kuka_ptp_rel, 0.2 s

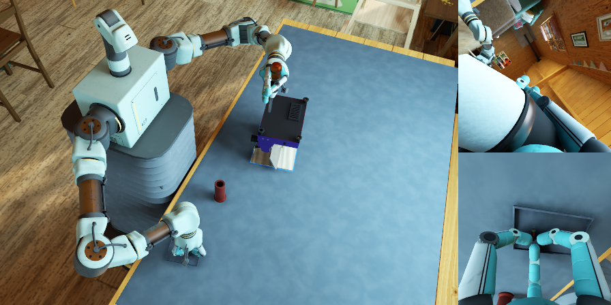R joints 76 59 -100 121 -134 89 48, 386 -286 765, 0 0 -100, -99 15 0, 10, tips 0 -13 132, 11 7 133, -11 6 132. L joints 76 59 -58 112 -46 38 32, 495 105 1204, 23 -97 0, 97 23 -1, 20, tips 0 -19 141, 12 -12 155, -16 -8 156. Torso joints 315. Base. Camera 720 -747 2034, -24 57 -79, 92 40 1

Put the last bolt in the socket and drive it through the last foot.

R: PTP_REL {A1 -0.26, A2 -0.06, A3 -0.07, A4 -0.07, A5 -0.18, A6 -0.23, A7 0.17}
R: GRIP(11.1)
L: GRIP(35.0)
L: SET_middle({middle_x -2.1, middle_y -0.1, middle_z 0.5})
